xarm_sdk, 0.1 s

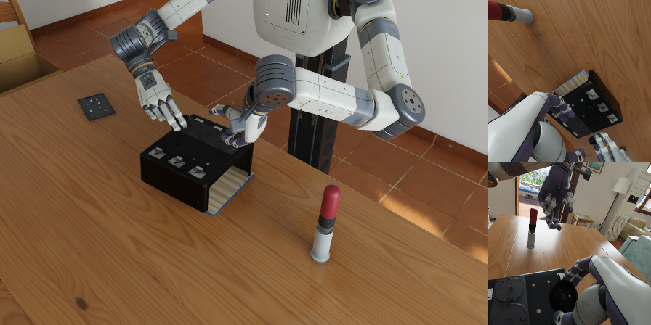R 549 1 988, -23 32 -92, 52 84 16, 48, tips 15 14 125, 24 77 125, 6 77 125, -10 43 56, -22 42 51. L 558 168 1063, 5 -93 -35, 26 -33 91, 51, tips 15 -14 124, 24 -80 125, 6 -80 125, -10 -40 66, -21 -39 59. Base. Camera 1076 710 1611, -55 -50 -66, -67 74 0
right.set_servo_cartesian([549.2, 0.7, 987.7, 170.1, -21.3, 151.6])
right.set_gripper_position(429)
right.move_thumb(15.2, 13.7, 124.6)
right.move_index(24.2, 77.2, 125.4)
right.move_middle(6.1, 76.9, 125.2)
right.move_ring(-9.9, 42.8, 55.9)
right.move_little(-21.7, 41.5, 50.7)
left.set_servo_cartesian([558.4, 167.7, 1062.6, 111.2, 13.0, 8.0])
left.set_gripper_position(456)
left.move_thumb(15.1, -13.5, 123.7)
left.move_index(23.7, -80.0, 124.8)
left.move_middle(6.4, -80.1, 125.1)
left.move_ring(-9.8, -39.7, 66.2)
left.move_little(-21.4, -38.7, 59.4)
base.move(0.0, 0.0, 0.0)

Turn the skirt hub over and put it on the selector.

right.set_servo_cartesian([547.2, -12.7, 979.6, 175.1, -9.2, 156.3])
right.set_gripper_position(296)
right.move_thumb(15.9, 25.8, 123.5)
right.move_index(22.4, 70.2, 124.5)
right.move_middle(6.0, 71.0, 123.5)
right.move_ring(-10.0, 43.1, 55.8)
right.move_little(-21.2, 41.1, 51.4)
left.set_servo_cartesian([558.3, 167.7, 1062.7, 111.2, 13.0, 8.0])
left.set_gripper_position(457)
left.move_thumb(15.2, -13.5, 123.7)
left.move_index(23.7, -80.2, 124.8)
left.move_middle(6.3, -80.0, 125.0)
left.move_ring(-9.9, -39.8, 66.4)
left.move_little(-21.2, -38.7, 59.5)
